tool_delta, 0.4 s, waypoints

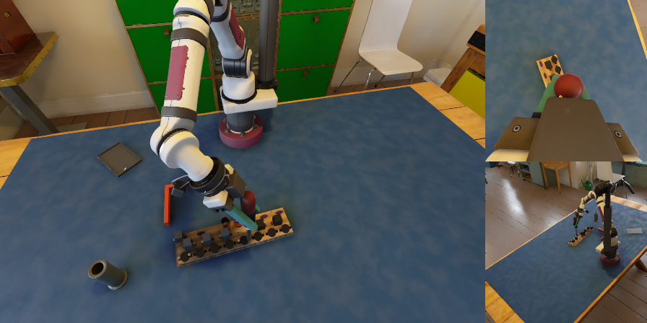R 9 458 224, 50 86 -8, -17 0 -99, 30. Camera 614, -2 77 64, 100 3 0

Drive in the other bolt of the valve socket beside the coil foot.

R500500502499500499470
